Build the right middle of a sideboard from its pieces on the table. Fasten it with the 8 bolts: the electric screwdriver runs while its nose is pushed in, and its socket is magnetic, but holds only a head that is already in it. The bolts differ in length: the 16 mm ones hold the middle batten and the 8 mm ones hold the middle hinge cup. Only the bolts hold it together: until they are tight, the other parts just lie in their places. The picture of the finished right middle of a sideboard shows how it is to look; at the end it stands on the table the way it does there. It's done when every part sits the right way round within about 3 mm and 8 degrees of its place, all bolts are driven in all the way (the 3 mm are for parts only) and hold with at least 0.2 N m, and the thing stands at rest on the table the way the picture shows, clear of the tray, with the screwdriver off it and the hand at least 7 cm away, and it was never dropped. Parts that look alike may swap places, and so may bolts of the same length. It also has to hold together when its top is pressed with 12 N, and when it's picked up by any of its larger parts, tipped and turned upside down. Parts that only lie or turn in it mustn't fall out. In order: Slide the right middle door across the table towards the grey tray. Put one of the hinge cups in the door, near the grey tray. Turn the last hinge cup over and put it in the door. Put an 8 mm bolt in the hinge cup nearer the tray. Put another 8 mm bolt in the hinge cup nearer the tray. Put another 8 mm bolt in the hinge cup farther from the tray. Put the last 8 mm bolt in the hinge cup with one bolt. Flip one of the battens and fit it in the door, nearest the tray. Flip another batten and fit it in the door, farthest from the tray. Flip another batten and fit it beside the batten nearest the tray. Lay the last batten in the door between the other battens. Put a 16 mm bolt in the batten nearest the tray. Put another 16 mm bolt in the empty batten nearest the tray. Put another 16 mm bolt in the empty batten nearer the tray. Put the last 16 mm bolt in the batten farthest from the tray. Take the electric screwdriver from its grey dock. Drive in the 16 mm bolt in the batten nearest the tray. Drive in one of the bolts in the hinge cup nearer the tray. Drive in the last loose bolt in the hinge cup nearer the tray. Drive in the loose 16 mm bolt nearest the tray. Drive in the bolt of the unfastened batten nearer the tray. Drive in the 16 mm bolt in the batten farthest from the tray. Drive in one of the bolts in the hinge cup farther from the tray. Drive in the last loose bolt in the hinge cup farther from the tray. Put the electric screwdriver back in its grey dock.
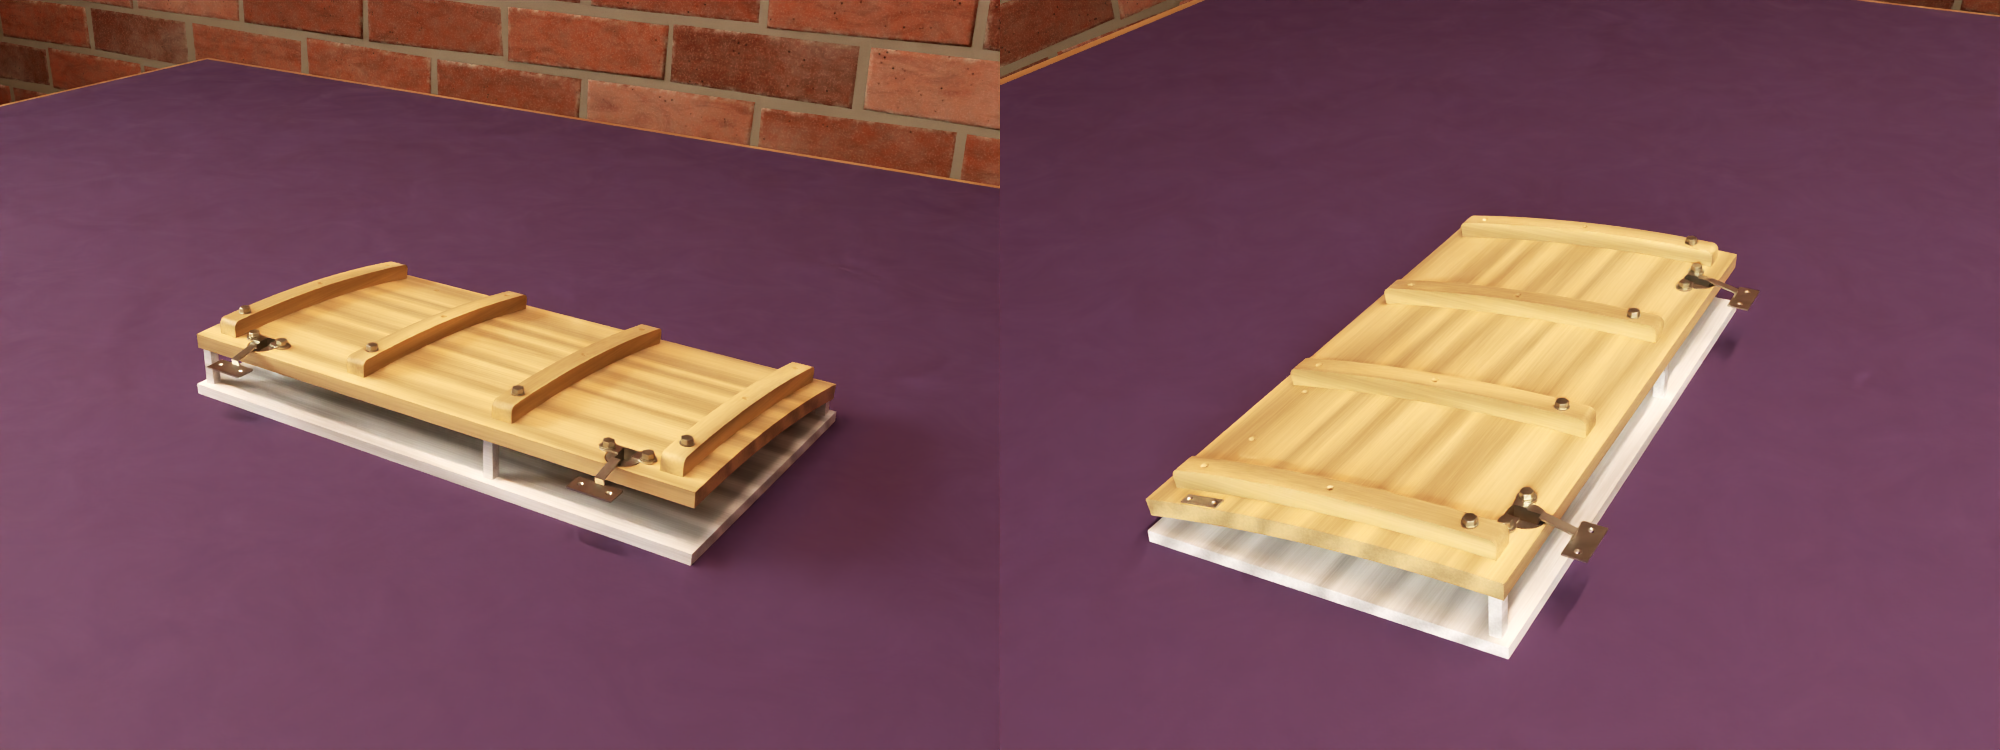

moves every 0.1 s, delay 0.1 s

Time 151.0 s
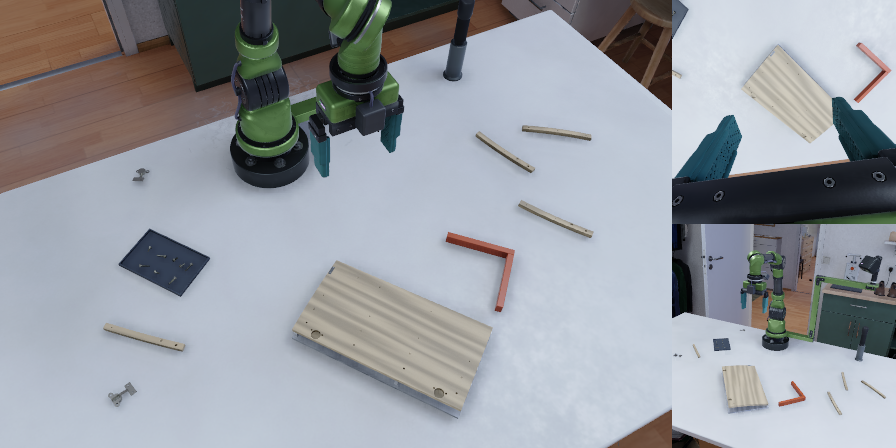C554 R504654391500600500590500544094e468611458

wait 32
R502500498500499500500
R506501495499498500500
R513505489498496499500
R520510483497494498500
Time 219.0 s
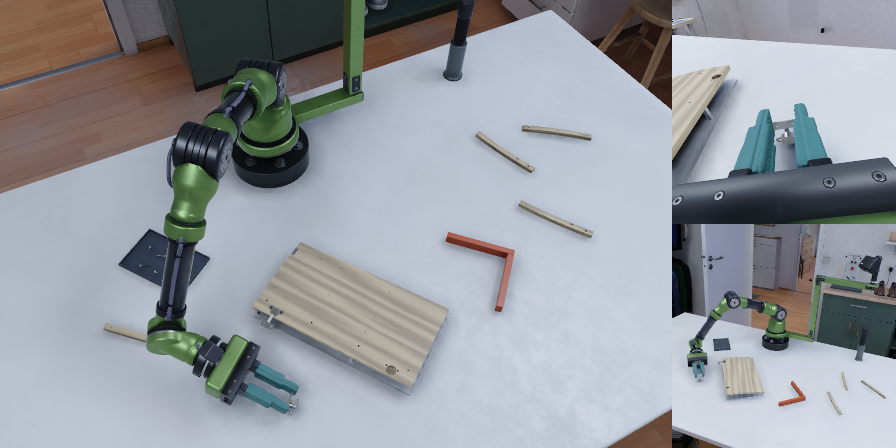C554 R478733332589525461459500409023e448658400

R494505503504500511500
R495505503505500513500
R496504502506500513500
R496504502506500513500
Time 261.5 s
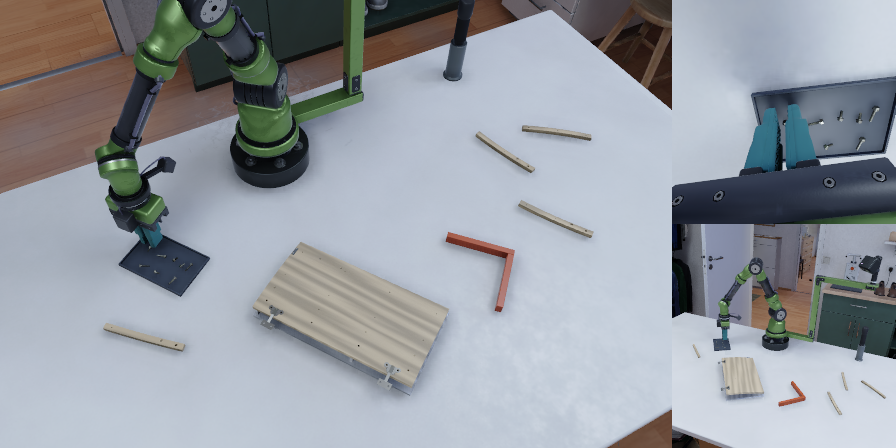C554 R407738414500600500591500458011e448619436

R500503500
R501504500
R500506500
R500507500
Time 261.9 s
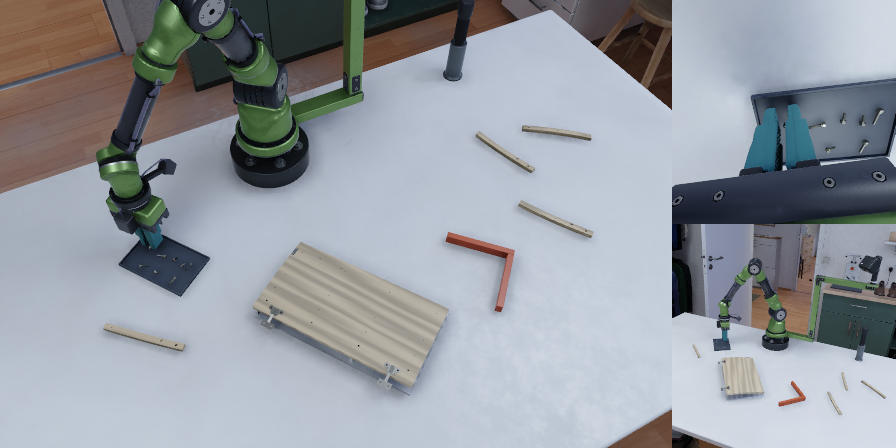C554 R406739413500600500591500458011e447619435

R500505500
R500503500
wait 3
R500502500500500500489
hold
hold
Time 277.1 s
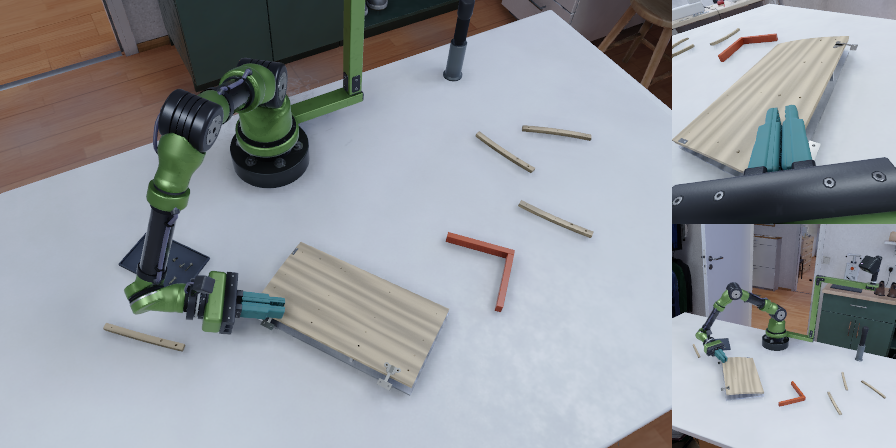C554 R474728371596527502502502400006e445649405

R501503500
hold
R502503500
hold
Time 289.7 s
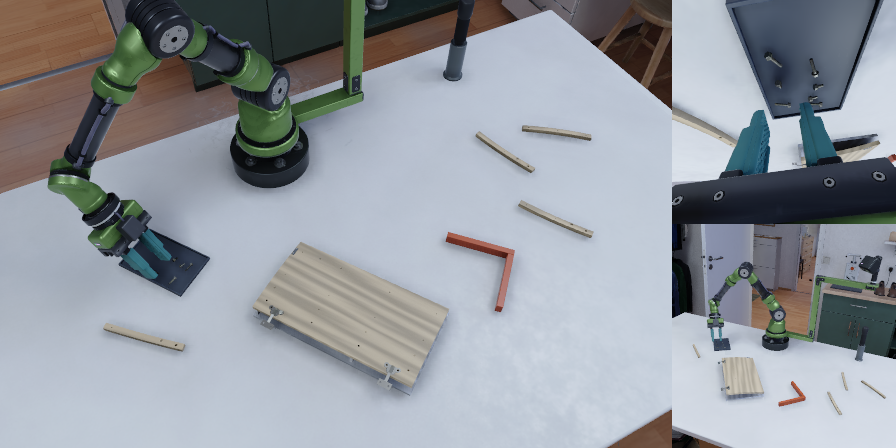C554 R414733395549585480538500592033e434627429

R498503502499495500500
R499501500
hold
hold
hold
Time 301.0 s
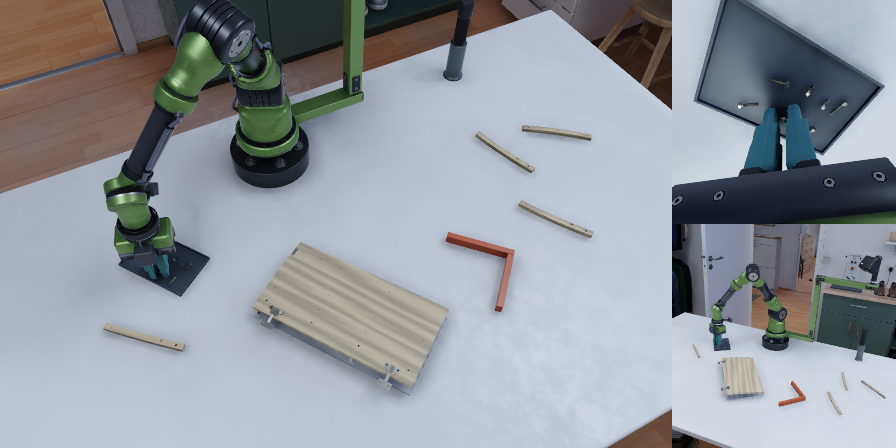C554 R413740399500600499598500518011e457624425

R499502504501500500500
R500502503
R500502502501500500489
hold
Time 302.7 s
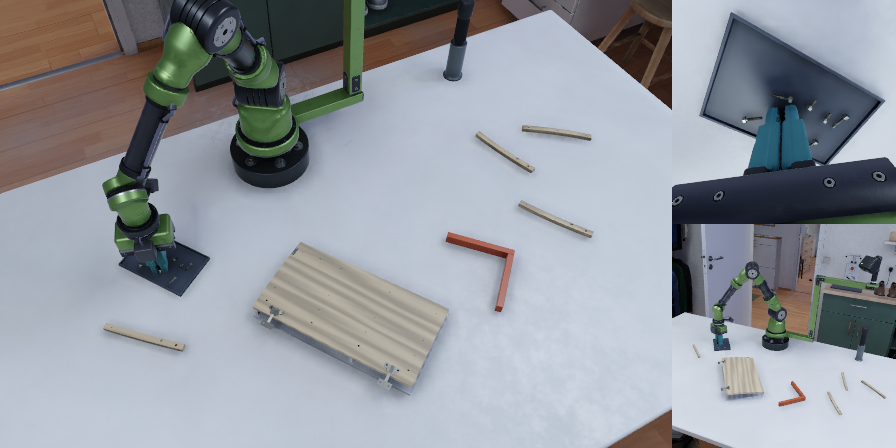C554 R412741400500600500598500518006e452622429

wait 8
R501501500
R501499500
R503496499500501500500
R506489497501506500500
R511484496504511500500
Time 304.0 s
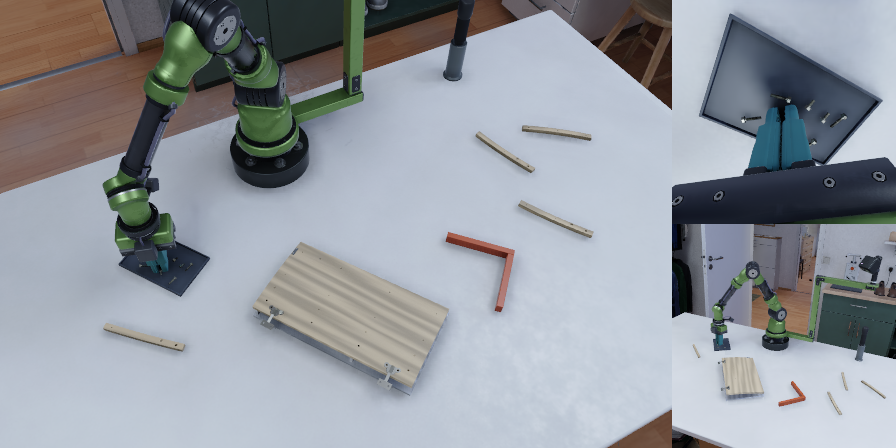C554 R413739400500600501599500516006e454621430

R518480495509517501500
R524478494515523501500
R530481493520526499500
R534485493524528496500
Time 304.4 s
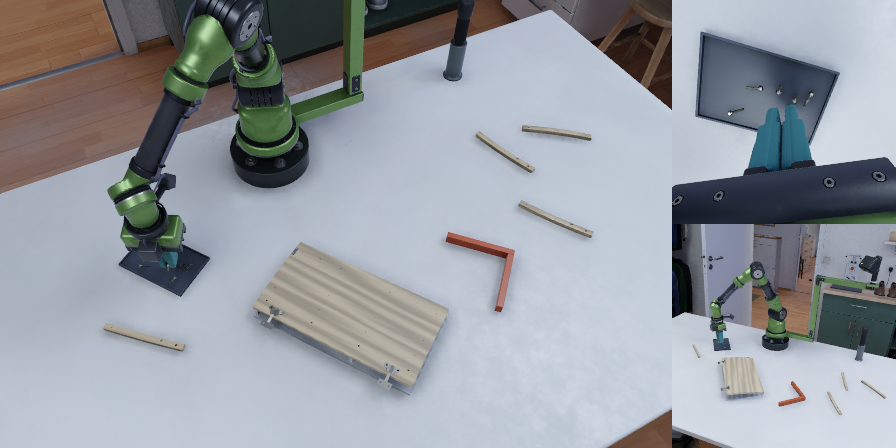C554 R422730397502598518599501486006e464623427

R536488493526529493500
R537491492525530490500
R538492492524530487500
R539492490522529484500
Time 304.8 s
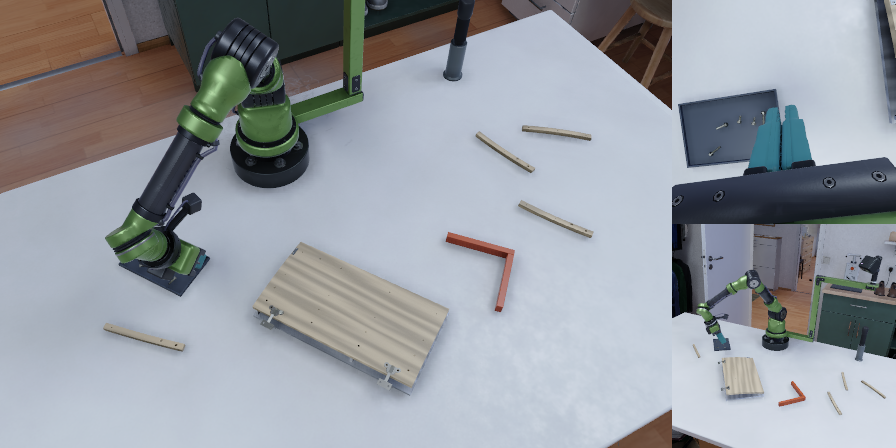C554 R438725394527584547584503445006e464634414

R540494488519529481500
R539495487517529479500
R537497485515527478500
R534500485512525478500
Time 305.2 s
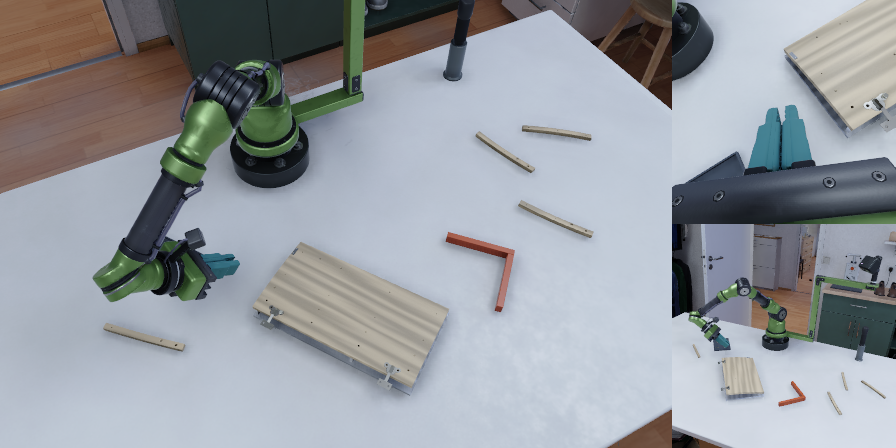C554 R455722389569556547554504416006e455643407

R528502487508521480500
R521504490504516484500e493515492
R513505493502509490500
R506504496501504494500
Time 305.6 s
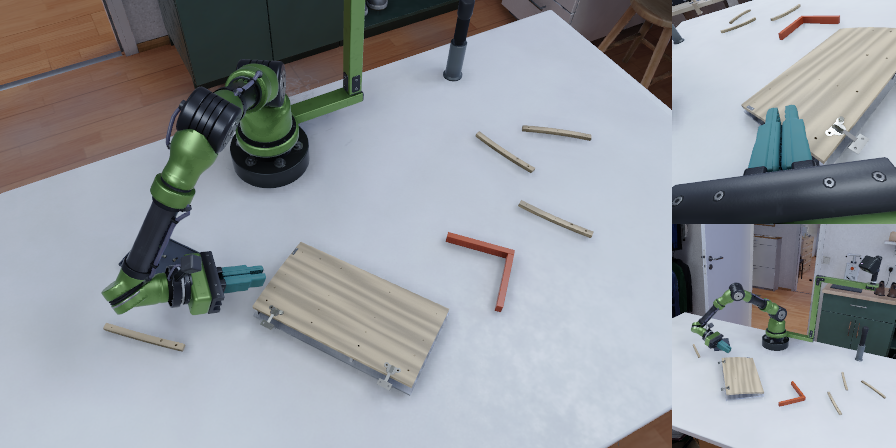C554 R466723383591529529530503405006e451650403

R502502498
R501501500
hold
hold
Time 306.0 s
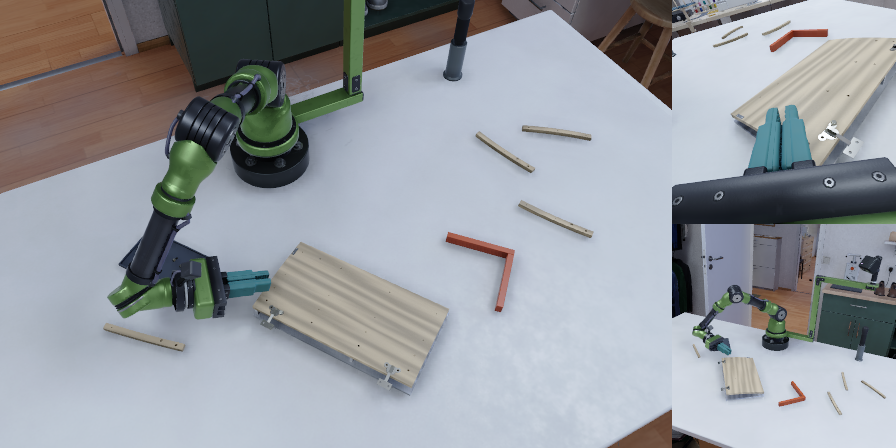C554 R467724383593526527528502404006e451651403

hold
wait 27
R501501497
R502501493
R503501488
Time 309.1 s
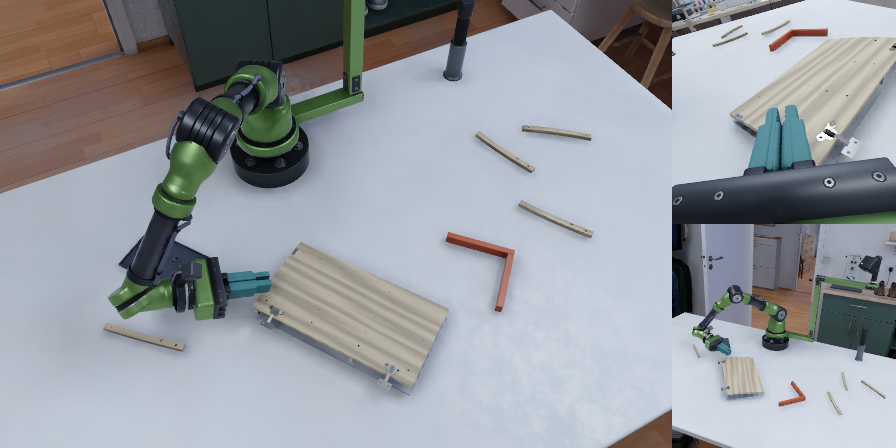C554 R467724381593526528528502404006e451652402

R505502484
R505503484
R504504487
R502504492
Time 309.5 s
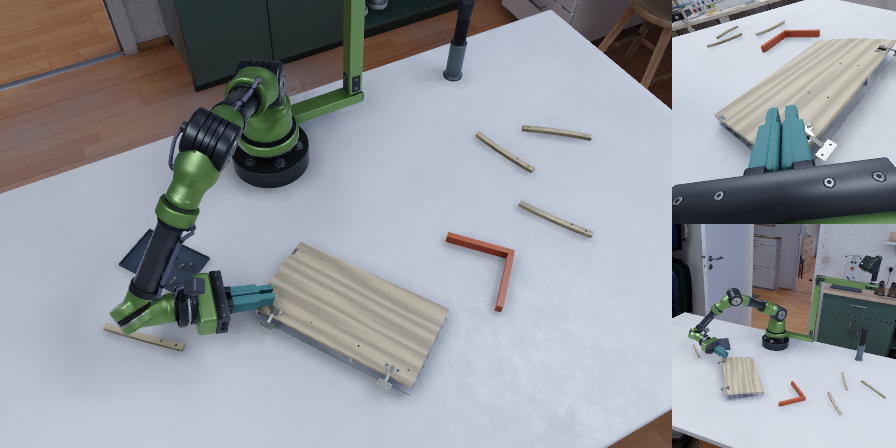C554 R469726375592526528528502404006e452655400

R501503497
R500502499
hold
R499500500501500500500
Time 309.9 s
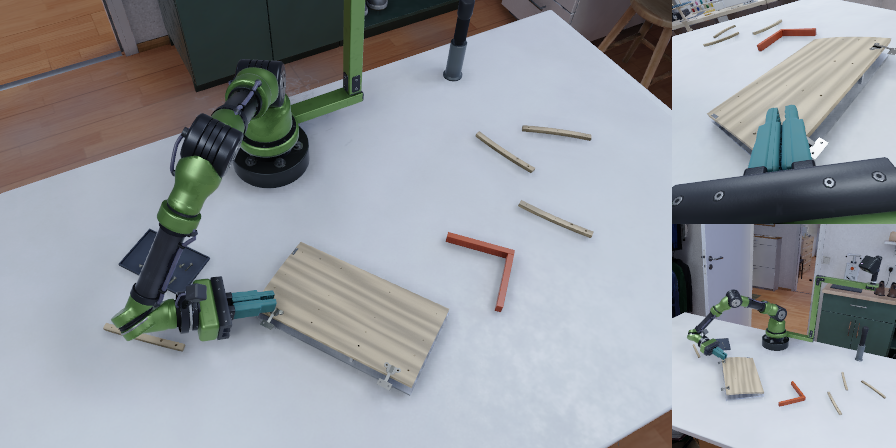C554 R470727374593526528528502404006e452656400

hold
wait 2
R500501500
hold
R500502500
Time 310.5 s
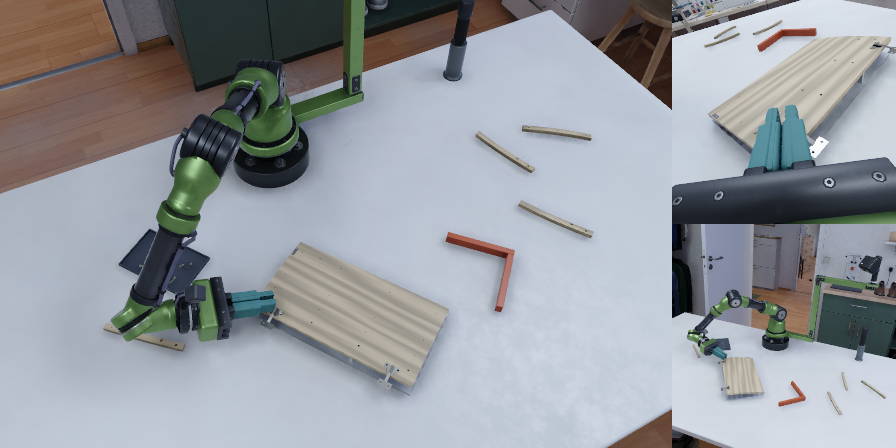C554 R469727374593526528528503404006e451657400

R500503500
R500503500
R500503500
hold
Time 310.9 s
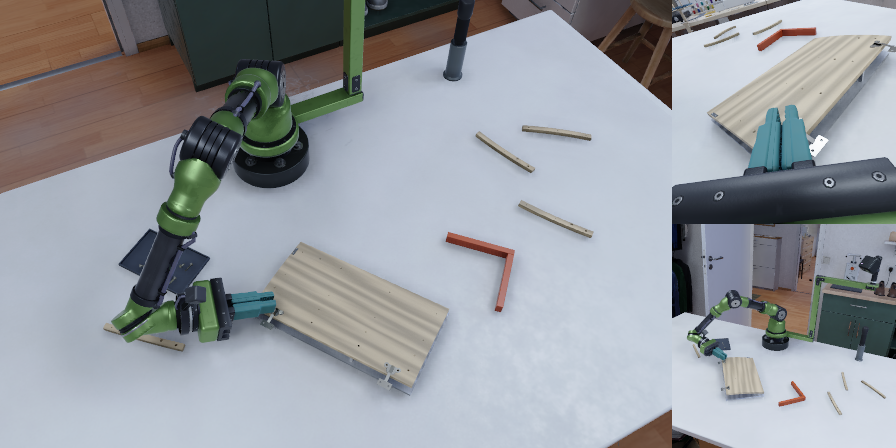C554 R469727374593525528528503404006e451657399

hold
hold
Re480493507
R500501501
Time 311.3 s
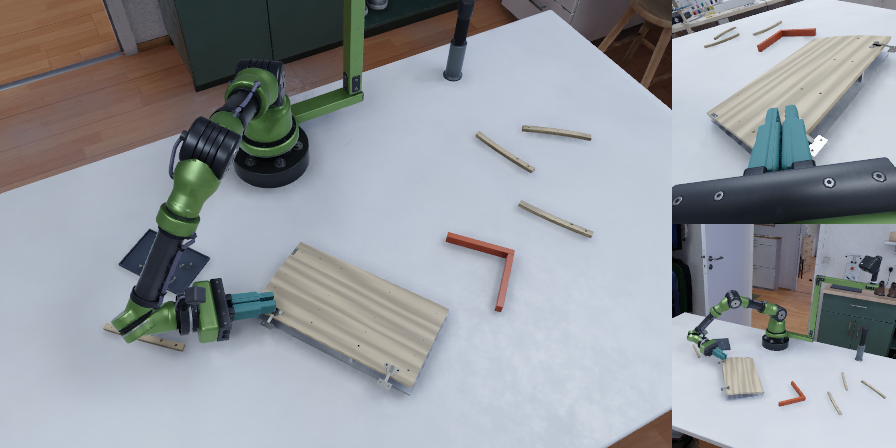C554 R469727374593525528528503404006e447656401

R500498501
R500496501
hold
R500500500
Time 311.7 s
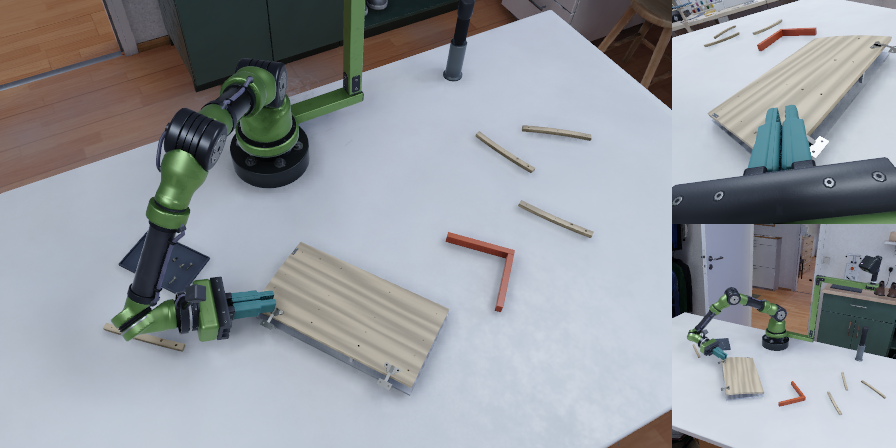C554 R469726374593526528528503404006e446654402

hold
R500501500
hold
hold
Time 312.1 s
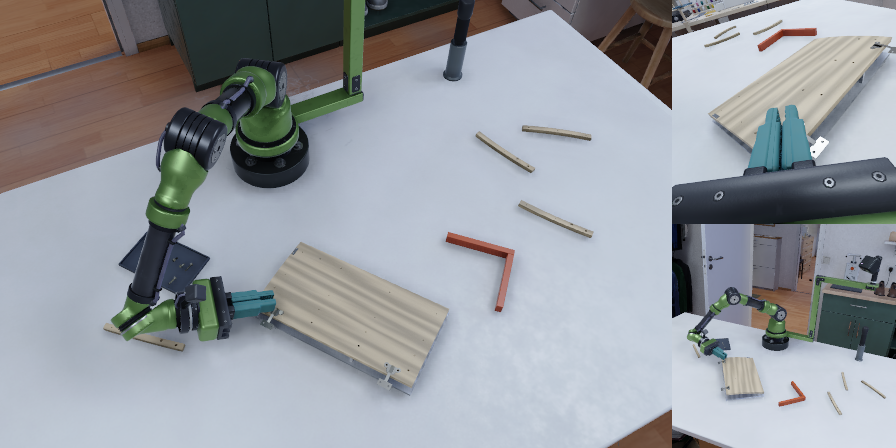C554 R469727374593526528528503404006e446655402

hold
hold
Re492498503
hold
hold
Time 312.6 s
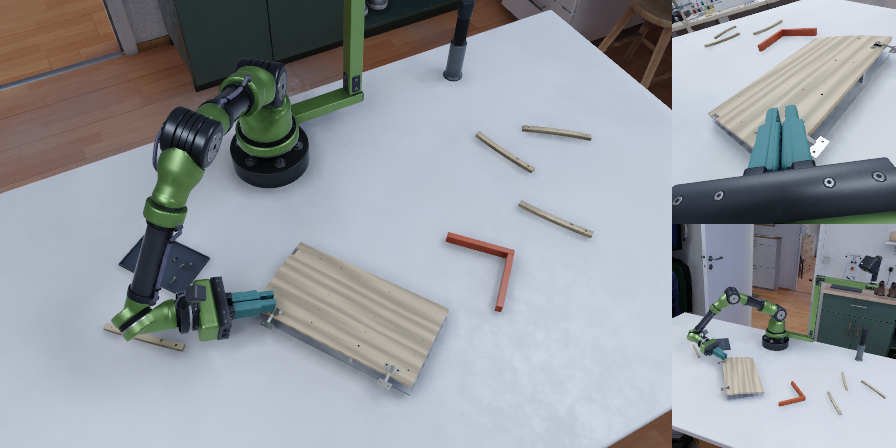C554 R469727374593526528528503404006e444654402

R500500500498499499500
R500500500496498497500
R500501500496499497500
R500502500
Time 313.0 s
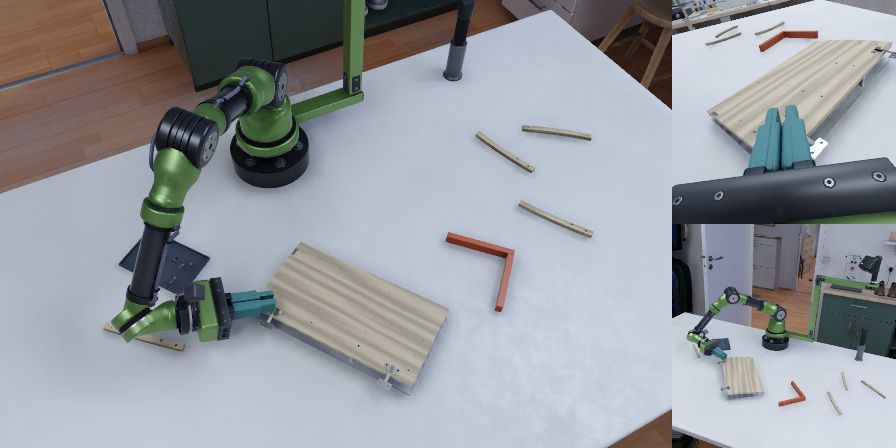C554 R469727374593524528530498404006e443655402

R500503500
R500503500
hold
hold
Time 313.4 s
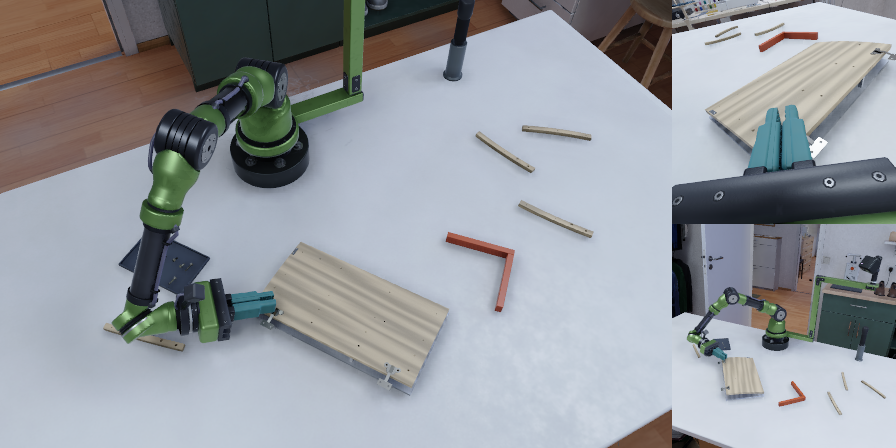C554 R469727374593523528529497404006e442656402

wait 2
Re492500502
R500501500
R500497500
R500496500
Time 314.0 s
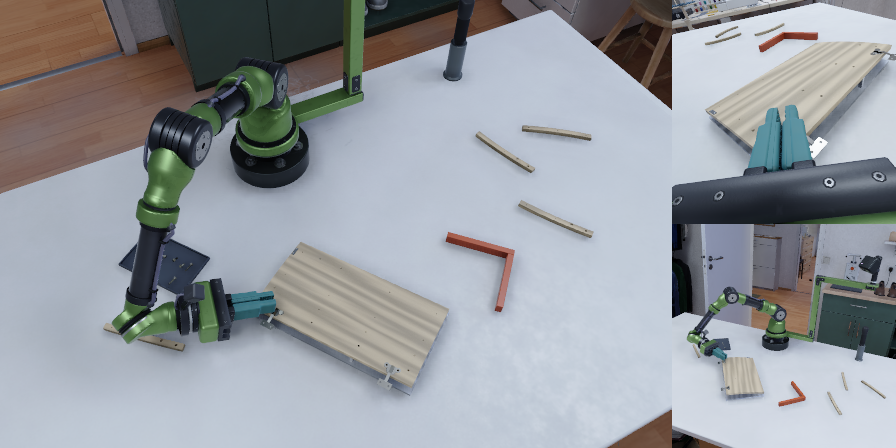C554 R469727374593524528529497404006e440655403

hold
R500501500
hold
hold
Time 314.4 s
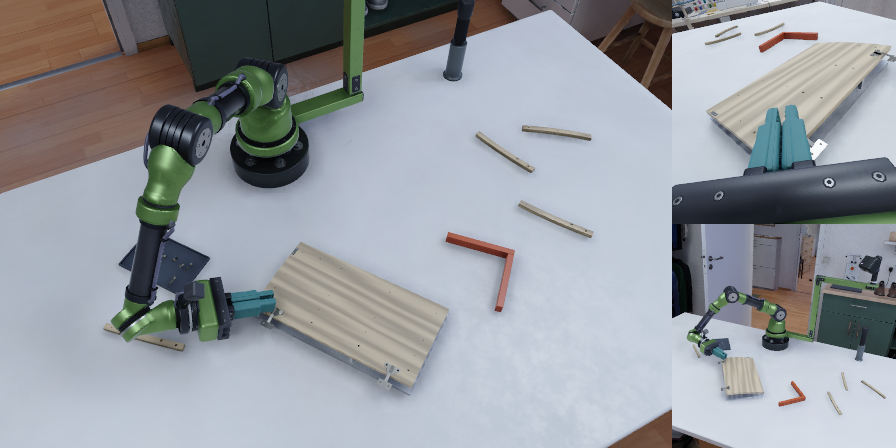C554 R469727374593524528529497404006e440655403

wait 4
Re494500502
hold
R500500500501500500500
R500500500503501500500
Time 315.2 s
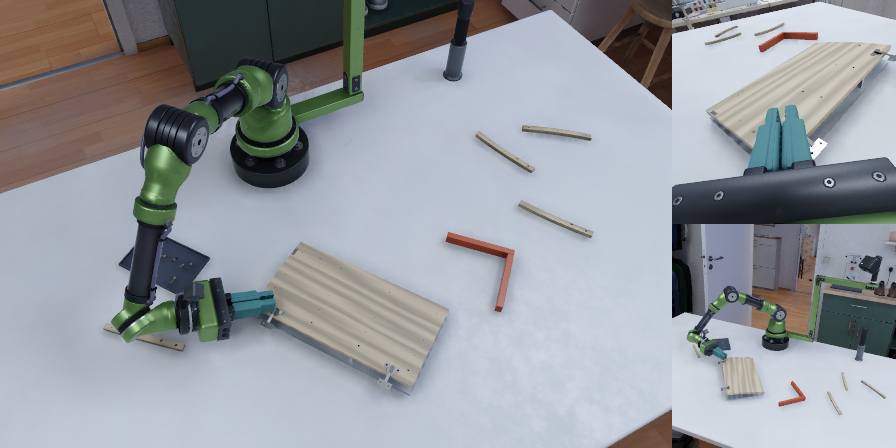C554 R469727374593524528529498404006e439654404

R500501500504501500500
R500502500
R500502500
R500502500
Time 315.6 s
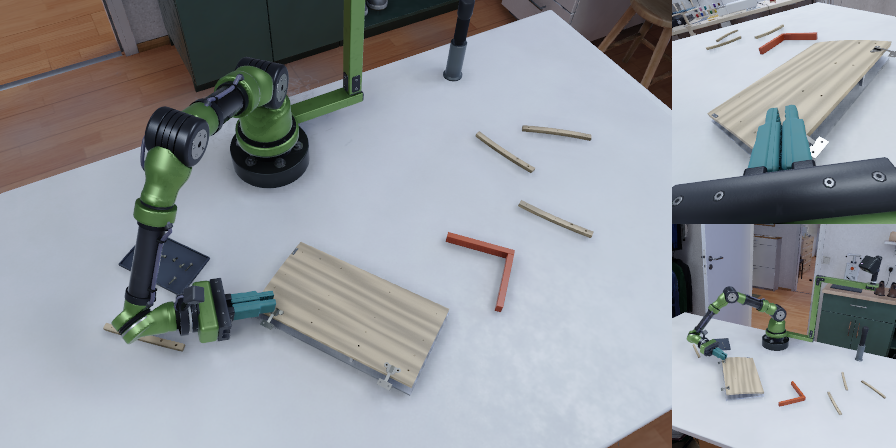C554 R469727374593523528529501404006e439655403

R500503500
hold
hold
hold
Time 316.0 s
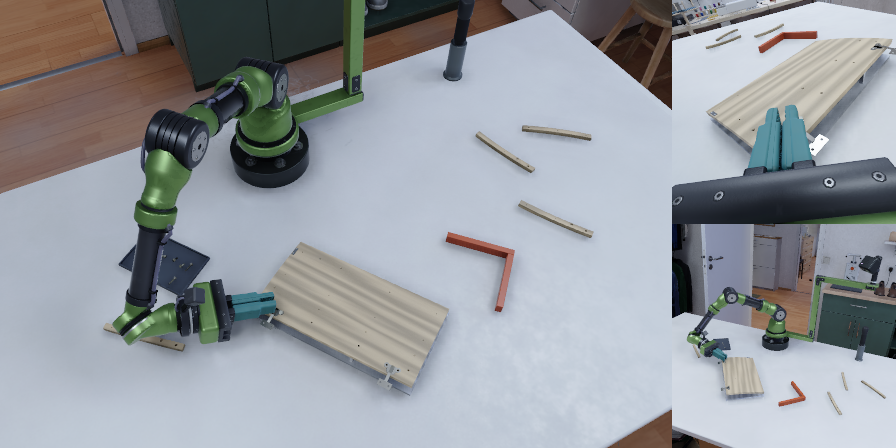C554 R469728374593523528529501404006e439656403

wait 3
R500501500
R500502500
R500502500
hold
R501502500
hold
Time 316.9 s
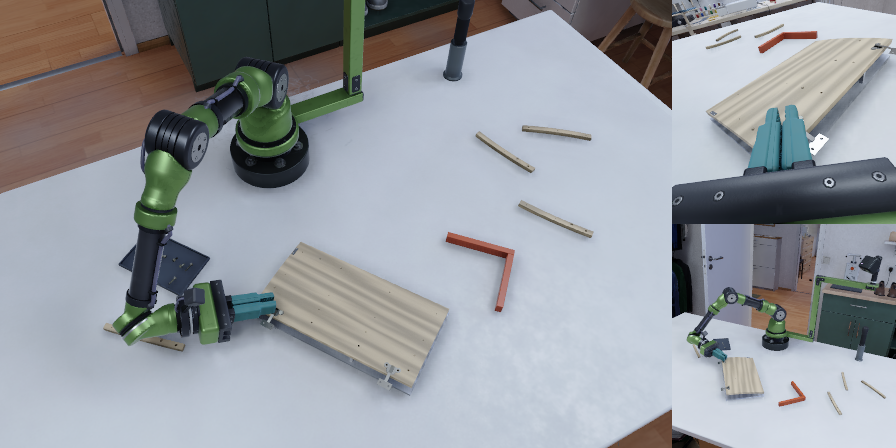C554 R469728374593522528529501404006e439656403

R501502499
R500502499
R499502499
R499502500
R499501501
